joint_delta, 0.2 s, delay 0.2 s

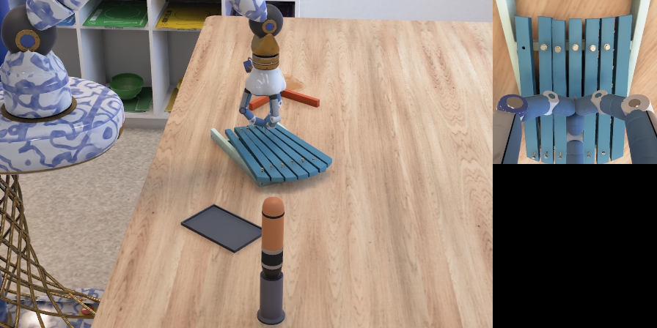R joints -14 44 1 96 -1 40 16, 540 130 70, 0 0 -100, 100 0 0, 0, tips 0 -8 133, 7 4 133, -7 4 132. Torso joints 529. Base. Camera 632 -1567 903, -7 87 -48, 100 8 0

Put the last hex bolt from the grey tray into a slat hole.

R461441487626514434566500t500505496i492496494m507496494 B500500500
